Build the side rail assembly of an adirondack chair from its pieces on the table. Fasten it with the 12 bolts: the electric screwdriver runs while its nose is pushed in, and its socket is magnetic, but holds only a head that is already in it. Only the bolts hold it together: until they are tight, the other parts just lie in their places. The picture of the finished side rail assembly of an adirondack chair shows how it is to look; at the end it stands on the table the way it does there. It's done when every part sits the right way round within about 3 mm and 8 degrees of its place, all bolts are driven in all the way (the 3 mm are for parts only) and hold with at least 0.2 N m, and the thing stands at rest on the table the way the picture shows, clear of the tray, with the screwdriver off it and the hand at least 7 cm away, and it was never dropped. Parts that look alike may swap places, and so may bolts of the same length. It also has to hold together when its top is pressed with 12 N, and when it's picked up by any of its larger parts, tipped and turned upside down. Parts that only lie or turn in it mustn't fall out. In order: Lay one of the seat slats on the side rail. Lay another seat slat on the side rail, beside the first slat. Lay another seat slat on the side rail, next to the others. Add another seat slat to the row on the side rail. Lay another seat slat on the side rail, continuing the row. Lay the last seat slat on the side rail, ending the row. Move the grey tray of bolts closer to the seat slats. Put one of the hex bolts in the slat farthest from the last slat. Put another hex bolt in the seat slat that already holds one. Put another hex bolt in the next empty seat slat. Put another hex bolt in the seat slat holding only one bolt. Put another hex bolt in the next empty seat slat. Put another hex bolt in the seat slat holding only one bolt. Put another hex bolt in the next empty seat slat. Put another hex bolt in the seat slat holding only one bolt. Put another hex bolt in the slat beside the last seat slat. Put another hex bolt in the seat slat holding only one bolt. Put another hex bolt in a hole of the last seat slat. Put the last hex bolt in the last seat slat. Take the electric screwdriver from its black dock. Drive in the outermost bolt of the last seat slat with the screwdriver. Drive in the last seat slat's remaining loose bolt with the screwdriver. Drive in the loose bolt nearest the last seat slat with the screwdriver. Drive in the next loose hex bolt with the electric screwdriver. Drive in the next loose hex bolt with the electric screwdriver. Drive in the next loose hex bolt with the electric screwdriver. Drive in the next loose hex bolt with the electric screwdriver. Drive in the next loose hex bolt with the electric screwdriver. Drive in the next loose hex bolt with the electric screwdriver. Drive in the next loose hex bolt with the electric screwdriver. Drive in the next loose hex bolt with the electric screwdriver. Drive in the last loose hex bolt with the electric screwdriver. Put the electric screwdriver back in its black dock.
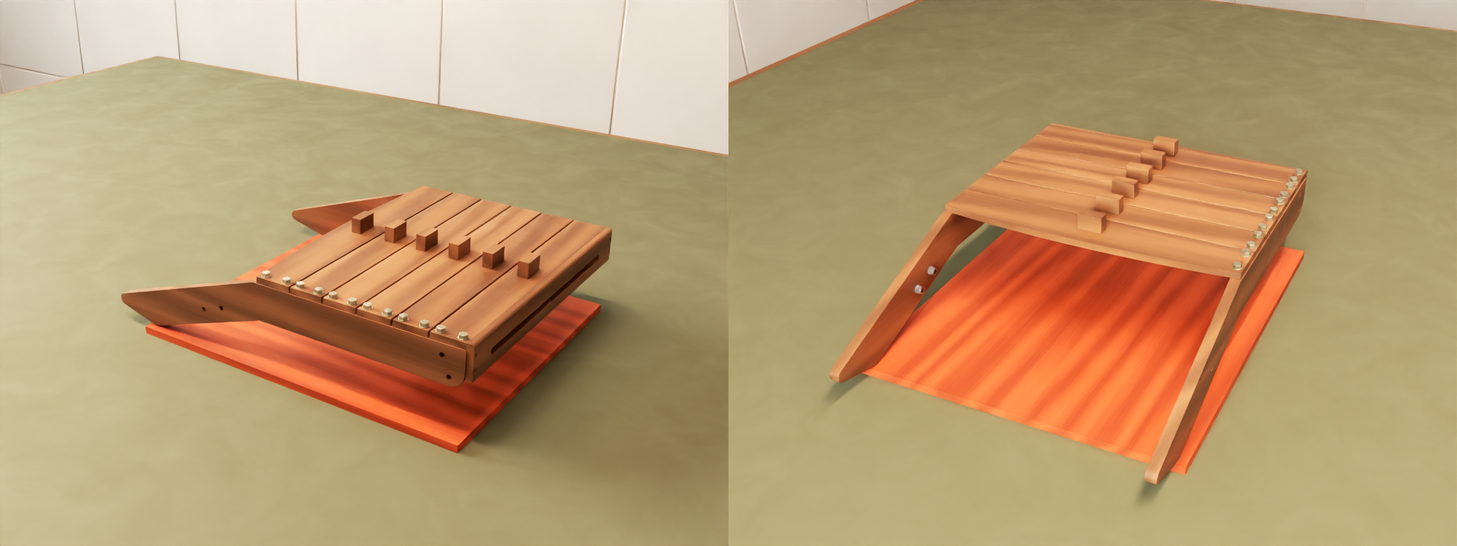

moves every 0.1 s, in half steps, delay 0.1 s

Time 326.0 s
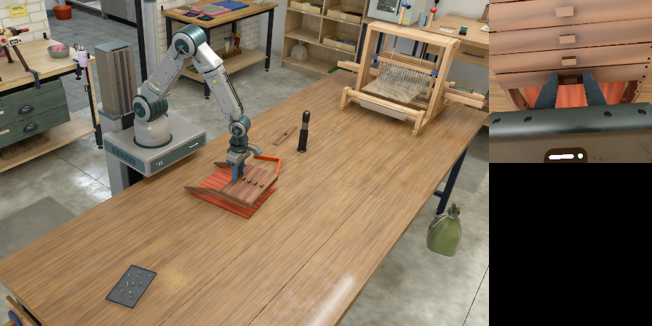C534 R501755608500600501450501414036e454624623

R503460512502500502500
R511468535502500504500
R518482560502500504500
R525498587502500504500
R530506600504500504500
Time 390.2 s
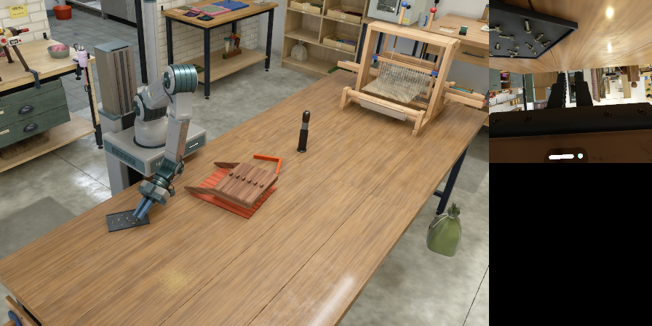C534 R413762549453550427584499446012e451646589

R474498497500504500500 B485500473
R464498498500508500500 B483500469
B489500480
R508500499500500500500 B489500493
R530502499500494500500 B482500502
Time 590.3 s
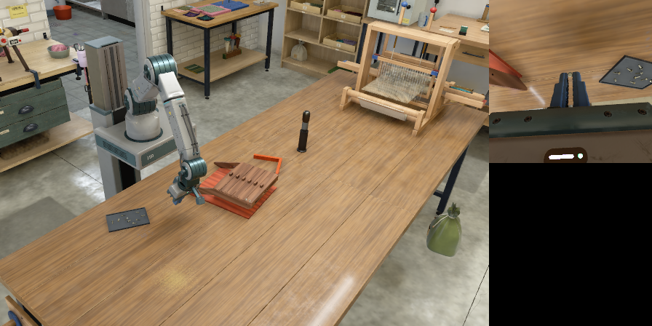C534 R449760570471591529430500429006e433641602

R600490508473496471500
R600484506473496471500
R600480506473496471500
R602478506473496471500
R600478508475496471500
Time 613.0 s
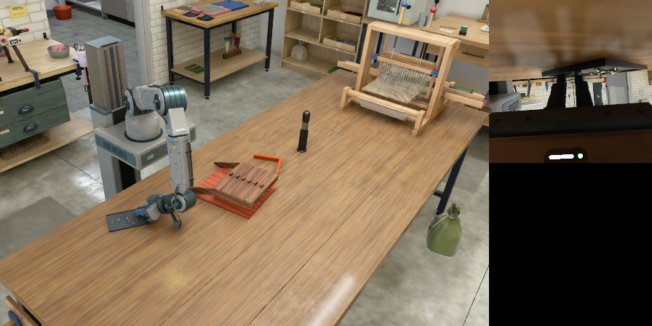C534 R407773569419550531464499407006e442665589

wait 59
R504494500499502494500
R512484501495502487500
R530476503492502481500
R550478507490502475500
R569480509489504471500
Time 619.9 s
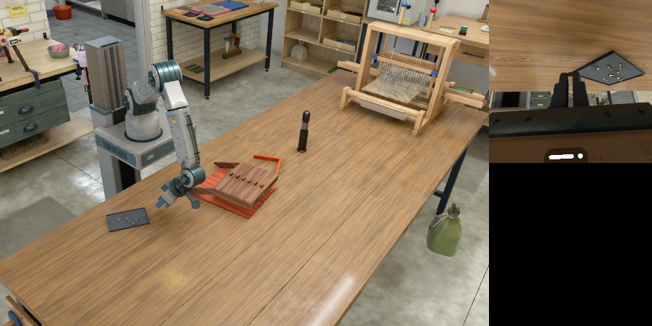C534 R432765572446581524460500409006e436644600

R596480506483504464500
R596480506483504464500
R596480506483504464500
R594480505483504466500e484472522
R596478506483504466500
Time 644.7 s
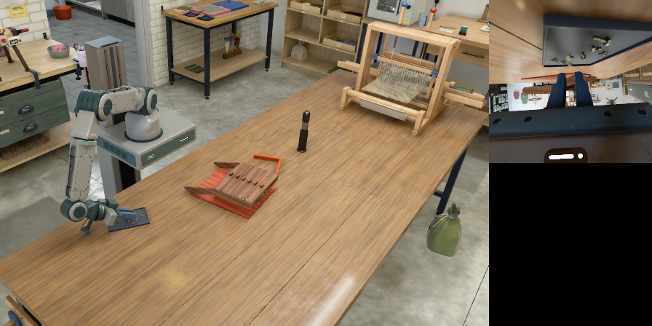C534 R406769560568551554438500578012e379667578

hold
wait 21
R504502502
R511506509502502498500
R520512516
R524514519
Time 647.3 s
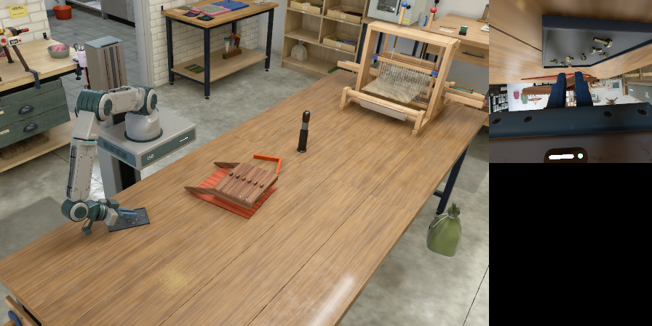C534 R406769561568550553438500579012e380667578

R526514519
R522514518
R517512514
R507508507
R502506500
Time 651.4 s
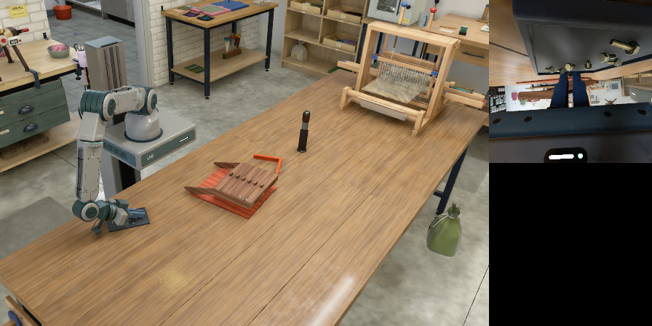C534 R412772566566552555436500577006e383667578

R545474511482478518500
R559474514480474518500e566438527
R569472515480472520500
R569472515478472518500
R569474513476472518500
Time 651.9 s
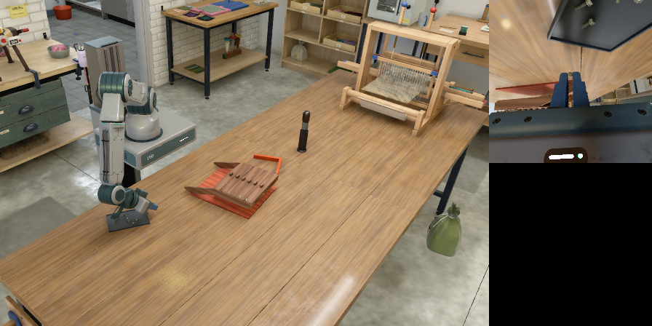C534 R426765569544570556421500562006e397653584

R567476513474472516500
R567478511474472516500
R565482511475470514500
R565486511475472512500
R563492508473472511500
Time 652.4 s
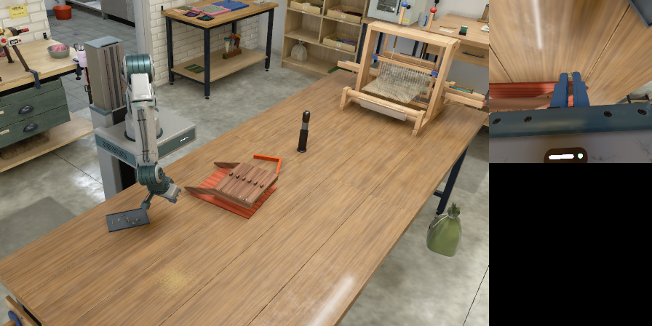C534 R443760572521586547408500540006e415640595

R563494508471472509500
R563494508471472507500
R564494506471472507500
R564494506471472505500
R564494506472472503500
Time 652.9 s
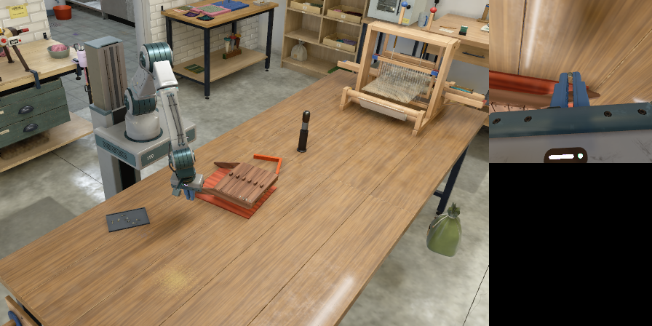C534 R459758574505596528401500517006e429634606

R564490506470472503500
R566488505470472501500
R570486507470472499500
R568484507470472497500
R568482507470472497500
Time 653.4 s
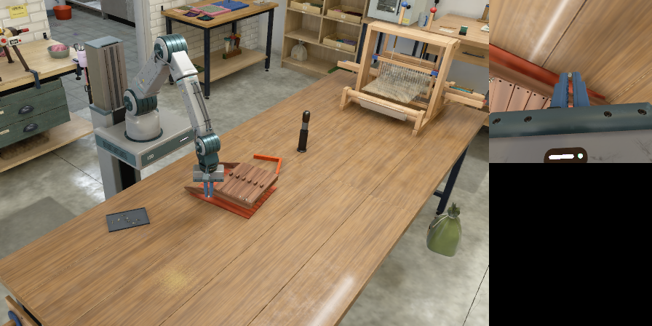C534 R476755576501600503400501492006e439631618

R568482507470472495500
R568482505473472493500
R564482506473474493500
R558486506477478494500
R552494507481480492500
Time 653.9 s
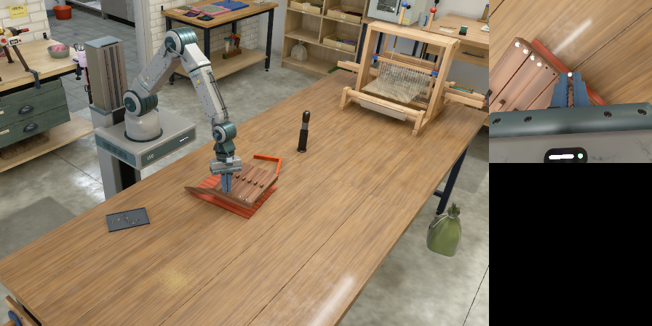C534 R492751578508598479405501469006e447628630

R542502504483482492500
R530512501486488495500
R518520502
R506520501
R500512500
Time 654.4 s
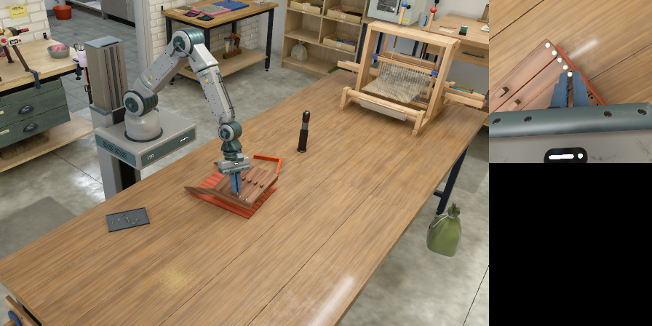C534 R500753578514594470409500459006e452630636

hold
hold
R498500500
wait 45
R500502498
R500504498
R502504498
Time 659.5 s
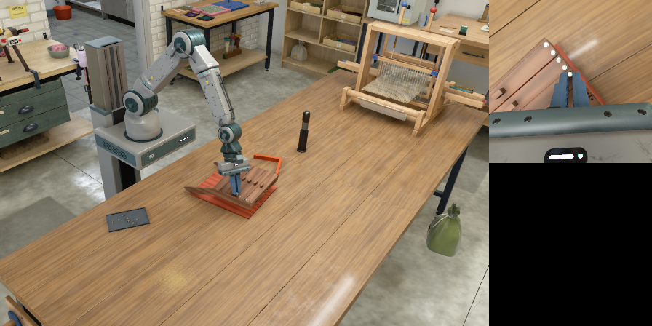C534 R500754578514594470409501459006e453631635

R502504500
R500504500
R498506500
hold
hold
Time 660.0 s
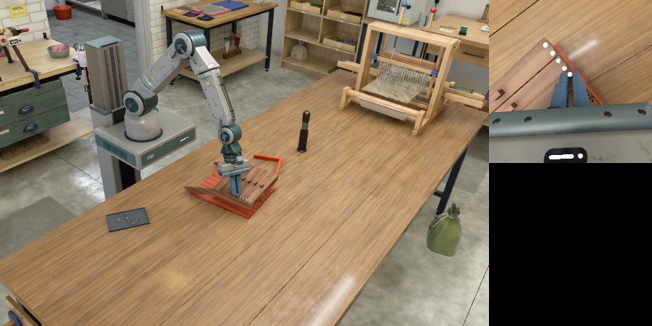C534 R500755578514594470409501459006e454632635

hold
hold
hold
hold
hold
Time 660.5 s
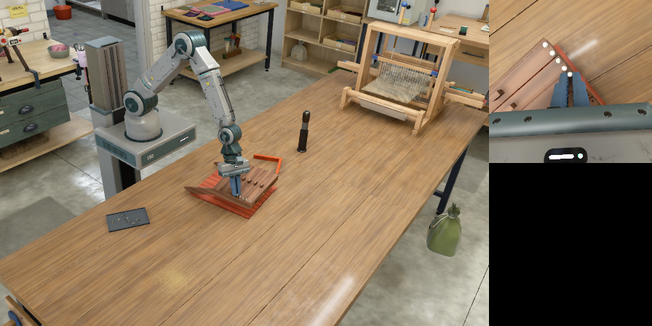C534 R500755578514594470409501459006e454632635

hold
hold
hold
hold
hold
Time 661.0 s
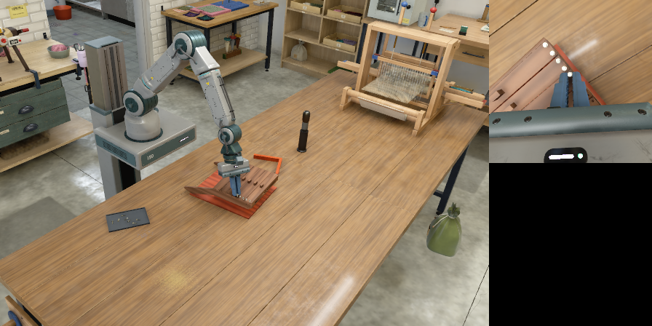C534 R500755578514594470409501459006e454632635

hold
hold
hold
hold
hold
hold
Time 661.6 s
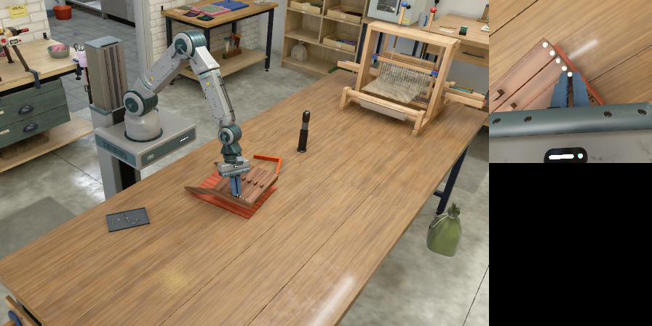C534 R500755578514594470409501459006e454632635

hold
hold
hold
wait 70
R500502502500498500514
R500502502500498500505
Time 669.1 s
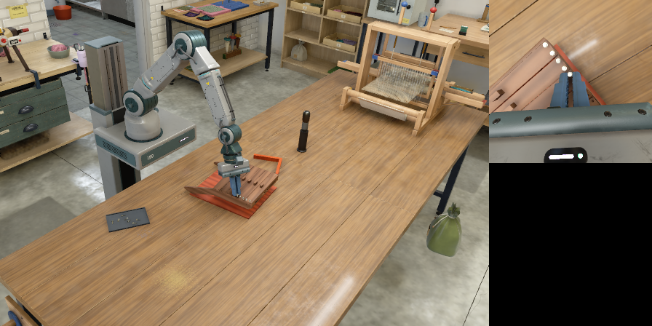C534 R500755578514594470409501458008e454632635

R500502500500500500500
hold
hold
R500492502
R497486506
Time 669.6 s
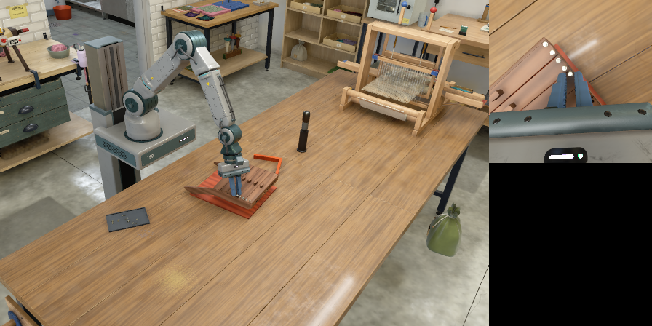C534 R500756578514594470409501458011e454632635

R493482507504506502500
R487484505510512503504
R472488501516518506500
R448494499518522506500
R428500495521528506497
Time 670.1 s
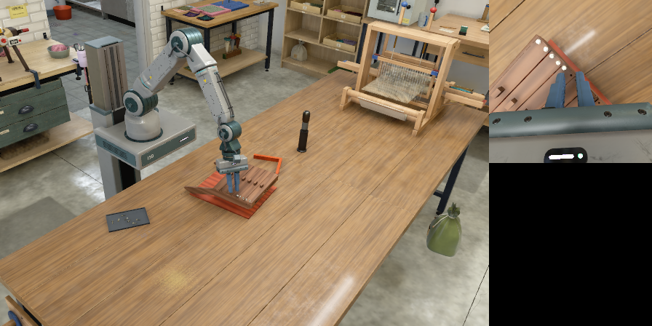C534 R495752579508597477405501469015e450629633

R416506492523530506500
R411508489526532505500
R408508491526530503500
R410504491526530503500
R412504491526530501500
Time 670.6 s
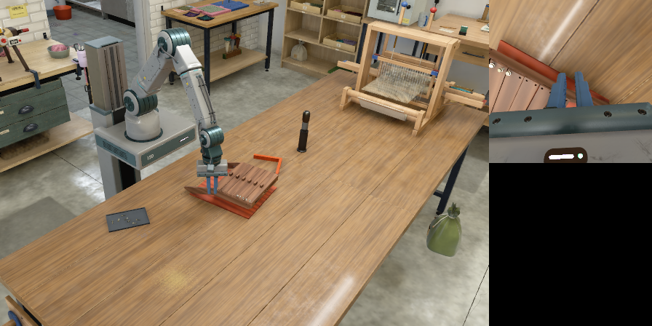C534 R473753577501600497400501495012e439627623

R418502492526532501500
R418500492526532499500
R422500492524530496500
R424500492525530494500
R426500495525532494500
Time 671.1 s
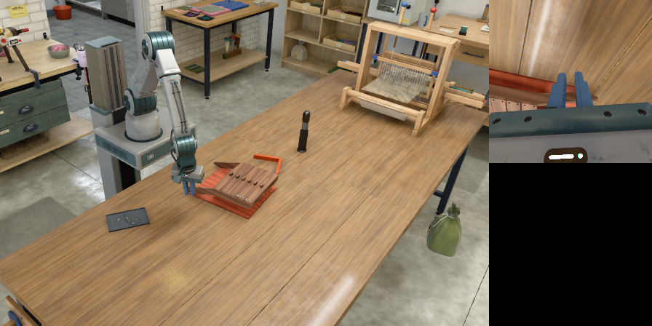C534 R453754575506598518403501522012e427628613

R428498493525532494500
R429498491525530492500
R429498491523530490500
R427498489523532488500
R429498491521532488500e435516465
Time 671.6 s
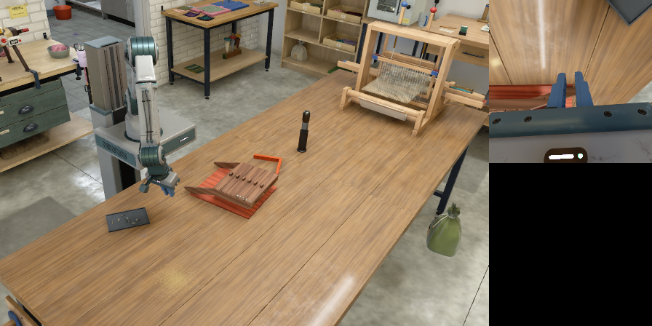C534 R434753573520591535413501548012e414630605

R429498489521530486500
R429496489520530484500
R431498487520530484500
R431502487520532484500
R431506487518532482500
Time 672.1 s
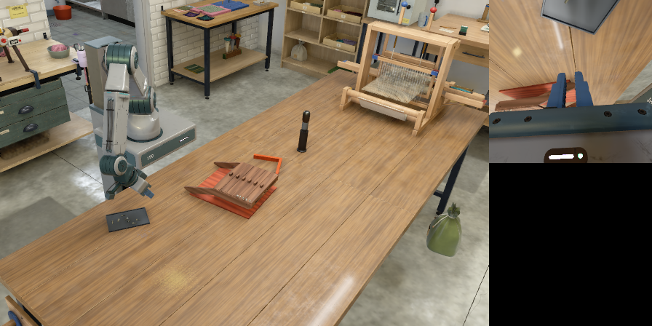C534 R417753569542580542429501570012e398636597

R429510487516532481500
R431516485516530480500
R433522483516530480500
R431526483514530479500
R431526483512530479500
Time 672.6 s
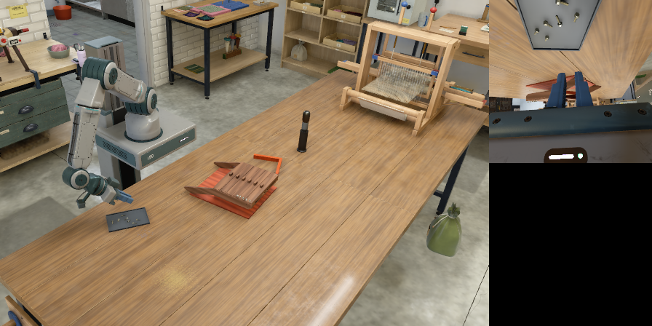C534 R399757565566565538450500587012e380647589

R437526484510528479500
R445526484508526481500
R457528490506522484500
R469530493503518486500
R486532497503512492500
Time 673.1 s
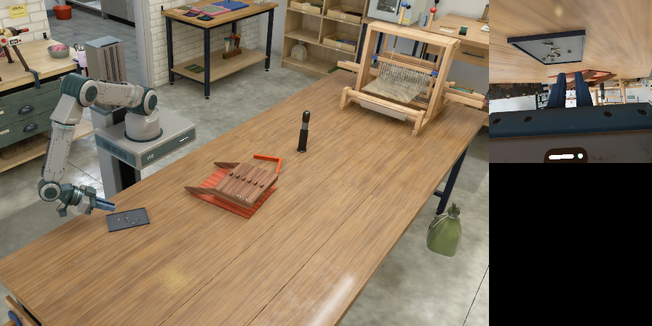C534 R386764562582551526469501595012e364660586

R502530500
R508518503
hold
R500500500
hold
hold
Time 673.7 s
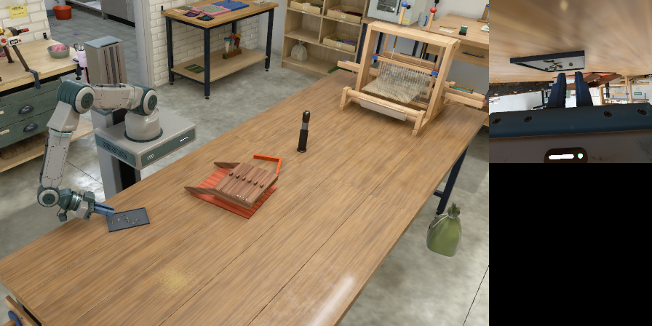C534 R386768562583550524472500596012e363663585

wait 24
R506504503
R516508506500496498500
R525514509500494498500
R531516509500494500500
R529514509500496500500
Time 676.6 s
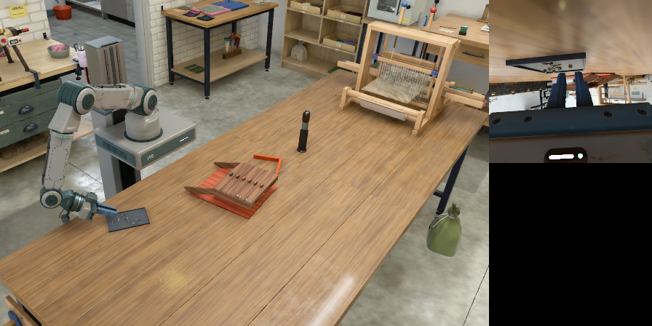C534 R390771563583550527469500595012e365665584

R525512509
R515510508
R508508505
R502506500
hold
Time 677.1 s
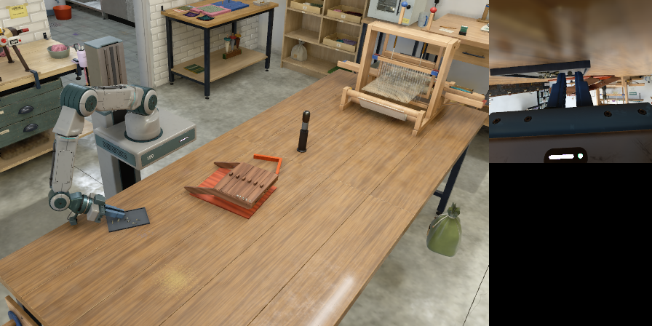C534 R394773565582550528468500595012e366666583

hold
R500502500500500500488
hold
hold
hold
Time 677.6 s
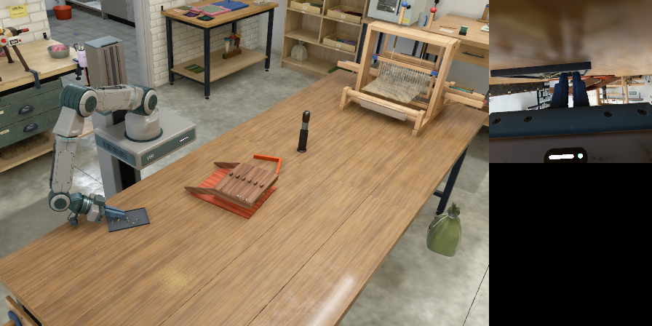C534 R394773565583549528468501595006e366666583

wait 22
R500500502500498502500
R502492502497494506500
R506482505495488510500
R521474506492482515500
R537472512492476517500
R557468514490472521500
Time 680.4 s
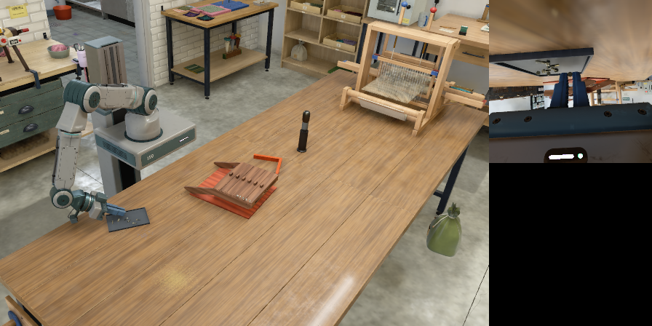C534 R396770566577555532461501592006e370661584

R567466517488470521500
R575466518486470521500
R575470518486470521500
R571476515484470520500
R569484515482468518500
